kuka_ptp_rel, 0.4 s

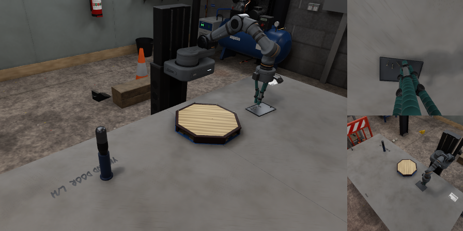R joints -84 89 48 72 -20 70 110, 529 115 32, -1 0 -100, -72 70 0, 10. Torso joints 630. Base. Camera 1182 -1118 715, -63 58 -52, 66 75 4

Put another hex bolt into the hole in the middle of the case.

PTP_REL {A1 1.29, A2 -1.73, A3 2.27, A4 -1.53, A5 0.32, A6 -0.94, A7 0.25}
